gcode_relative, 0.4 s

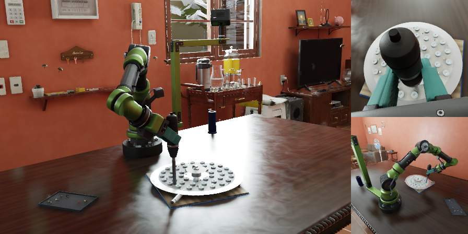R 408 -150 933, -3 79 -62, 100 5 2, 37. Camera 1256 -786 1228, -77 60 -21, 62 79 -3

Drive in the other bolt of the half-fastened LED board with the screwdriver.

G91 G1 X0.7 Y-1.0 Z3.6 A0.0 B0.0 C0.0 S0.0
